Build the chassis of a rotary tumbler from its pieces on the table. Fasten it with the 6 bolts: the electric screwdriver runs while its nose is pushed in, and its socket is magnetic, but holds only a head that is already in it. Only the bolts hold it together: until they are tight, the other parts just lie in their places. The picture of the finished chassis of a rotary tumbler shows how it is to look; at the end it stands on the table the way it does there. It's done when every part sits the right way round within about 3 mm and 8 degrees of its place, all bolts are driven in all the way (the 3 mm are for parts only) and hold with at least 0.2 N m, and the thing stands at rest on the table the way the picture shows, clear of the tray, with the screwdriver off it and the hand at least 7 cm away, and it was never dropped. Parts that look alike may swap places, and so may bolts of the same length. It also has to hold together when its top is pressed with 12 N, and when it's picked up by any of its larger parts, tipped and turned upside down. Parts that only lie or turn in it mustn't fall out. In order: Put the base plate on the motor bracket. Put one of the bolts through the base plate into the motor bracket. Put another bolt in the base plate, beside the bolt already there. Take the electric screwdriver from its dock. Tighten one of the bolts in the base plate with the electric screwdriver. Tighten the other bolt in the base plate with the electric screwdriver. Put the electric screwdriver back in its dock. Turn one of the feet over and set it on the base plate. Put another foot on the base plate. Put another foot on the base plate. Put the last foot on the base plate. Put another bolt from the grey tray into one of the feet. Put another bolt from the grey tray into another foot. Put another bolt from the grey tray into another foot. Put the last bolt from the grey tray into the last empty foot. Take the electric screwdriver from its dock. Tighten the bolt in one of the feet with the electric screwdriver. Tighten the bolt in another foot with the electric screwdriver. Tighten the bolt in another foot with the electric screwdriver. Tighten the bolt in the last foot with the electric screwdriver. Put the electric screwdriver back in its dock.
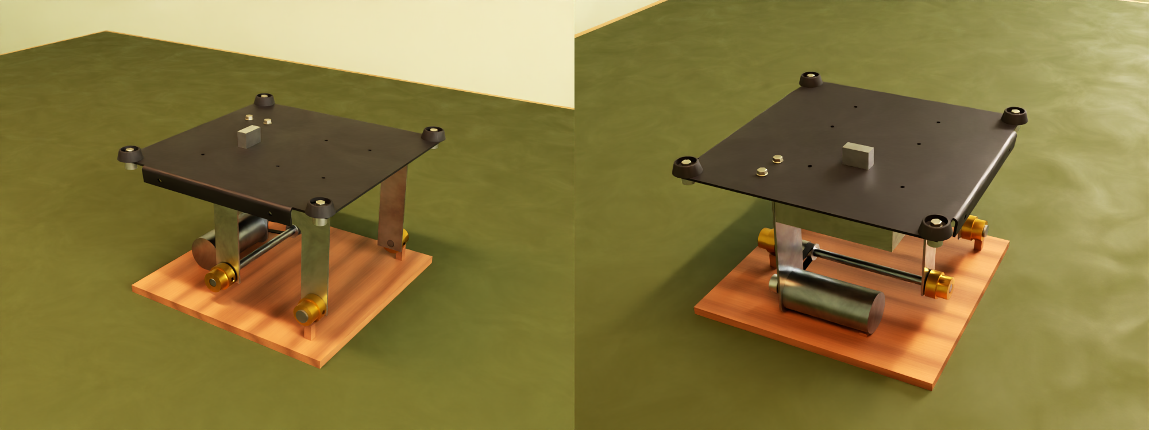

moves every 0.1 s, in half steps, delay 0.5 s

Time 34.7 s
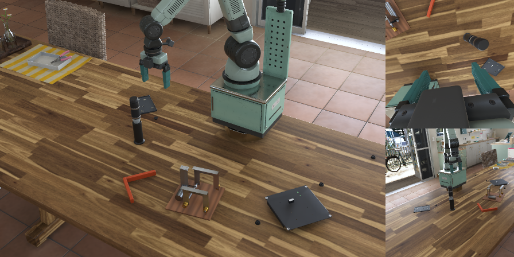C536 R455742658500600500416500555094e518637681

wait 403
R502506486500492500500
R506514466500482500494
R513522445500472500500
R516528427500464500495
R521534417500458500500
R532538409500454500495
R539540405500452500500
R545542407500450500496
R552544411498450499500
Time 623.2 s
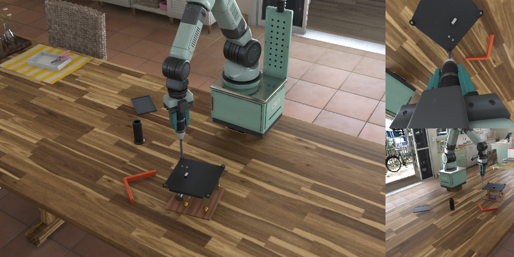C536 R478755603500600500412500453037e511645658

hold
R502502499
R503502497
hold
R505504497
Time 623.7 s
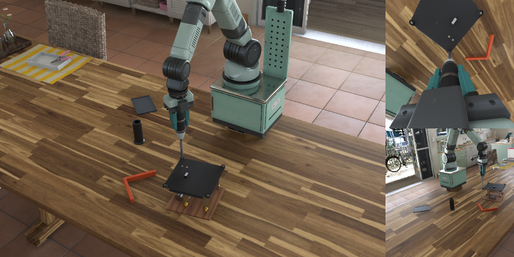C536 R478755603500600500412500453037e511645658

hold
hold
R503502497
hold
hold
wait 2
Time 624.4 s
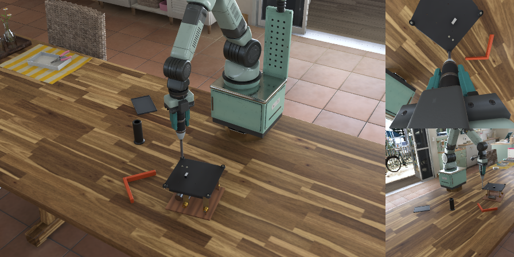C536 R479756603499600500412499453037e511645658

R505502497
hold
R507502498
hold
hold
hold
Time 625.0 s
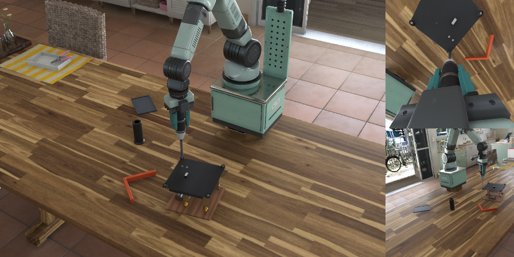C536 R479755603499600500412499453037e511645657

hold
hold
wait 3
R506502495
hold
hold
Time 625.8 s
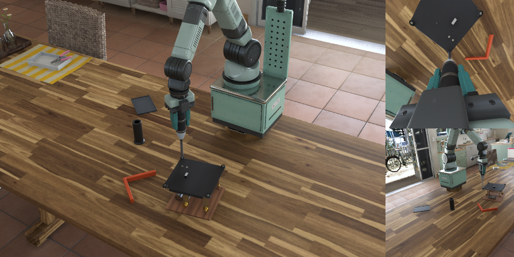C536 R479755603498600500412499453037e512645658

R507502496497500495500
hold
hold
hold
hold
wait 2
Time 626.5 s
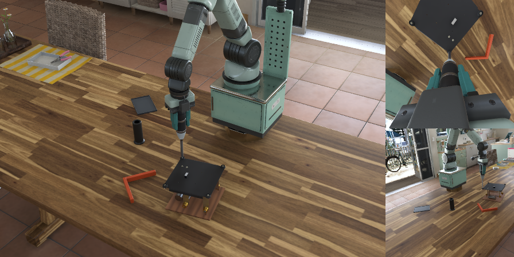C536 R479755603498600501412499453037e512645657

hold
hold
hold
R507502496
R508504494
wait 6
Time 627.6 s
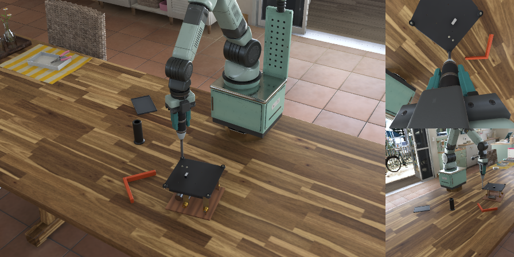C536 R479755603498600501412499453037e512645657

hold
R505502497
R502502499
R500502500
hold
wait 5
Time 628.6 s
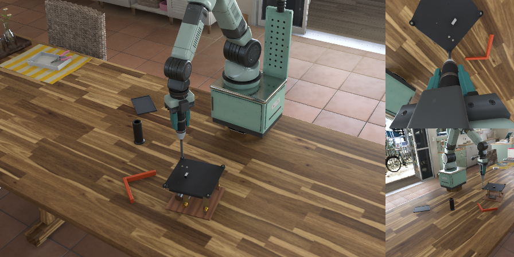C536 R479755603499600501412499453037e511645657

hold
R505506497
R505510497
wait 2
R504506499
R502508499
R502508499
R502508499
hold
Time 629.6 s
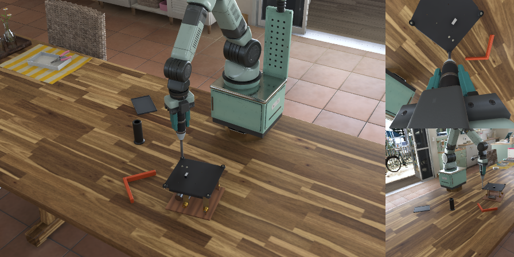C536 R479756603499600501412499452037e511645657

R502508499
hold
R502508499
hold
R502510499
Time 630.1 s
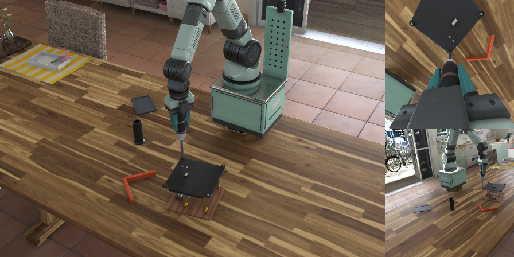C536 R479756603499600501412500453037e511646657

hold
R502508499
hold
hold
R502508499
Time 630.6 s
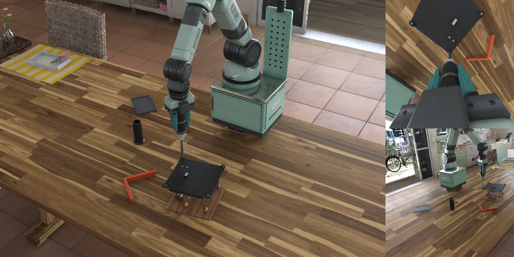C536 R479756603500600501412500453037e511646657

hold
R502510499
hold
hold
R502508499
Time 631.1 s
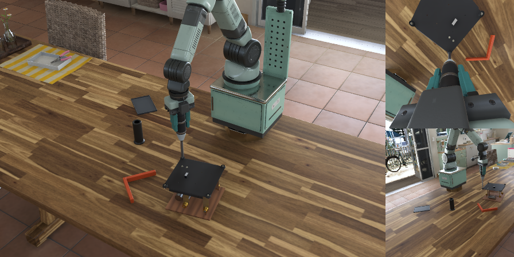C536 R479757603500600501412500453037e510646657

hold
hold
R502510499
hold
hold
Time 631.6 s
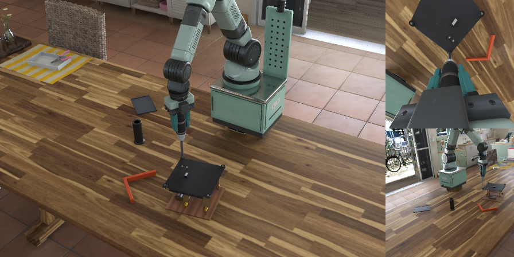C536 R479757603500600501412500453037e510646657

R502508499
hold
hold
R502510499
hold
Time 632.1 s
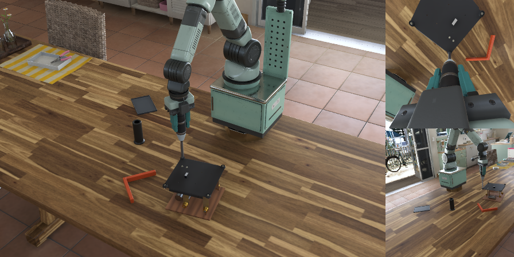C536 R479757603500600501412500453037e510646656

hold
R502508499
hold
hold
R502510499
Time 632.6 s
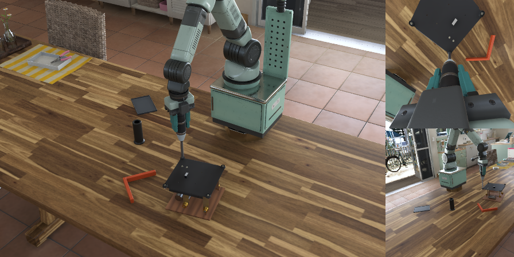C536 R479757603500600501412500453037e510646656

hold
hold
R502508499
hold
hold
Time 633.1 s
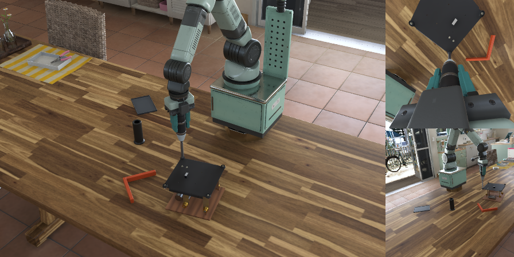C536 R479757603500600501412500453037e510646656

hold
hold
hold
hold
hold
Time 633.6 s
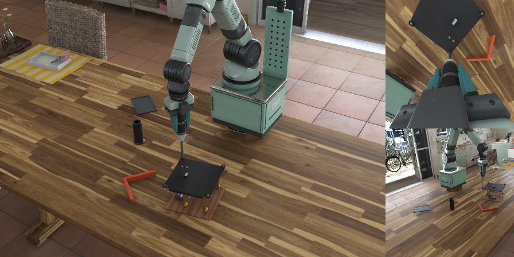C536 R479757603500600501412500453037e510646656

hold
R502506499
R502500499
R502494499
R502490501
R501482502
R499462502499502498500
R488454511500508500500
R470458530500520500500
R456466549500532500500
R444478567500540500500
R440488574500544500500
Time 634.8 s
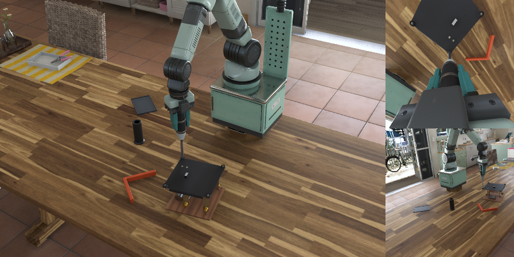C536 R479755603500600500412500453037e511645658

R441492576500548500500
R440492580502550501500
R440494580502548501500
R439498577500548500500
R436498579500548500500
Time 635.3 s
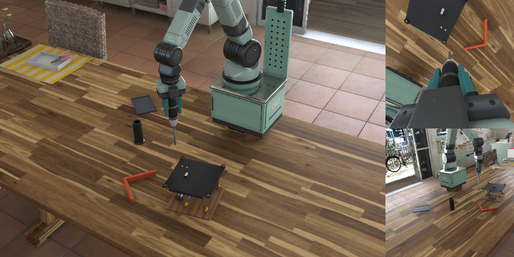C536 R470746613500600499404500473037e513641665

R436498581500548500500
R435494583500548500500
R438494581500546500500
R439494577502544501500
R443500577502542501500
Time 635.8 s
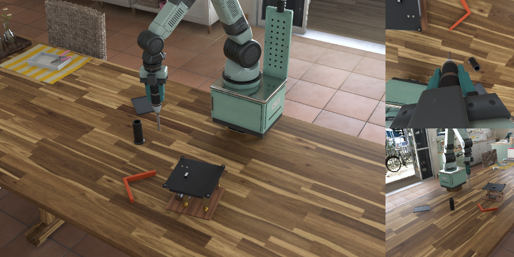C536 R454745634500600499402500518037e511641671

R448514574500540500500
R461532559500532500500
R477546535500518500500
R490556514
R498562501
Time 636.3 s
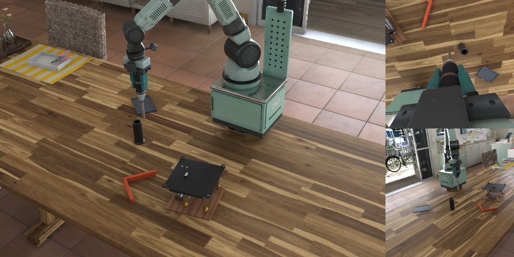C536 R437744656500600499419501558037e504643675

R501566498
R502568499
R502564501
R502556501
R502546501
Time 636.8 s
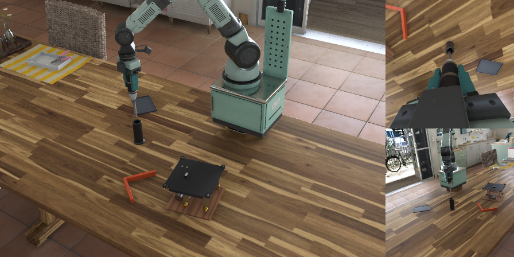C536 R428754669501600499435501576037e494648676

R500536500
R500526500
R500520500
R500516500
R500514500
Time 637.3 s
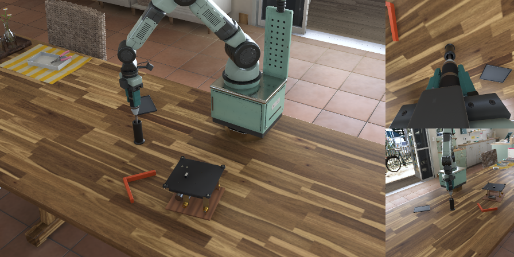C536 R429772669500600499434501576037e485655674

R500510500
R500508500
R500506500
R502504501
R500504500
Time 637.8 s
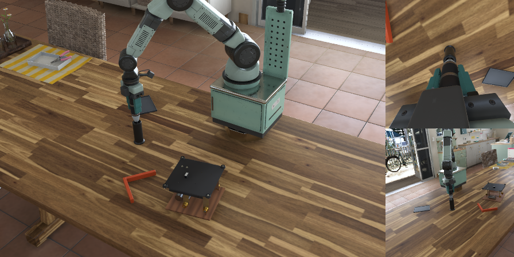C536 R429780669500600499435501576037e481658673

R500504500
R500502500
R500500500
R500500500
hold
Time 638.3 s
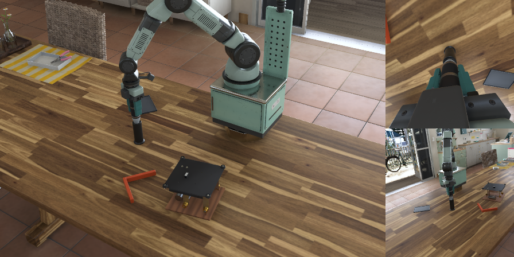C536 R429783669500600499434501576037e479660673

hold
hold
hold
R500500500500500500523
R500502500
hold
R500502500
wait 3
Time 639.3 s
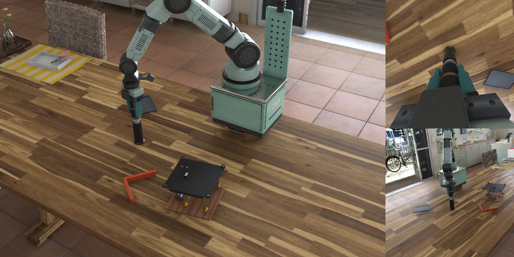C536 R429783669500600499434501576038e479660673

R500490500
R500474500500500500506
R498458499
R498446499502500501504
R501432498
R501424498
R500432500
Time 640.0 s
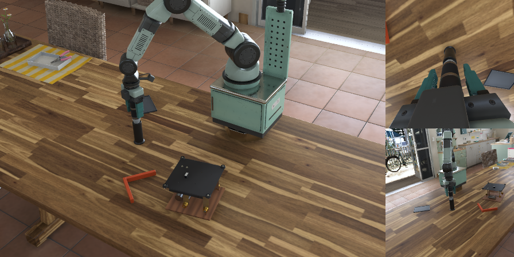C536 R429783669500600499435501576060e479660673

R500442500
R500456500
R500468500
R500482500498500499505
hold
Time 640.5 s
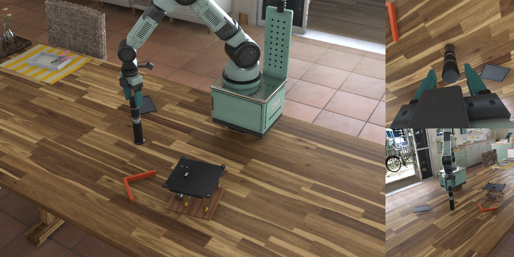C536 R429767669500600500435500576064e488653674

hold
R500500500500500500497
hold
hold
hold
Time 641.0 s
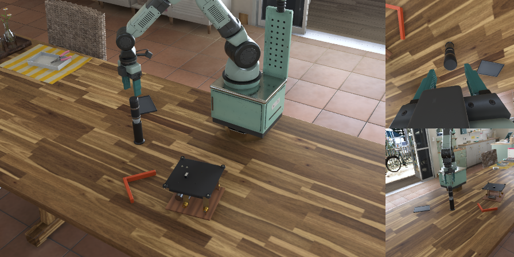C536 R429756669500600500434500576067e493648676

hold
hold
hold
hold
hold
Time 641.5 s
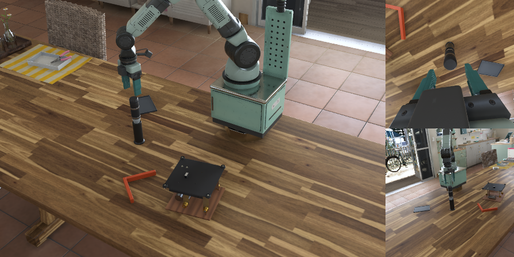C536 R429756669500600499434501576066e493648676

hold
hold
hold
hold
hold
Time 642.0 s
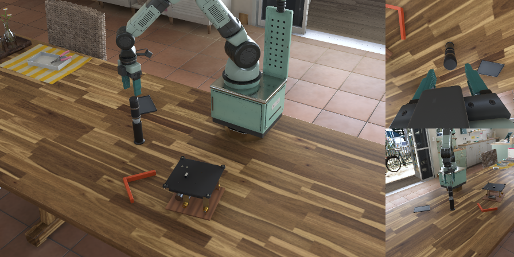C536 R429756669500600499434501576066e493648676

hold
hold
hold
hold
hold
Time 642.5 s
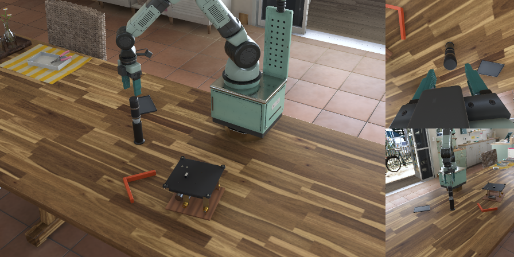C536 R429756669500600499434501576066e493648676

done
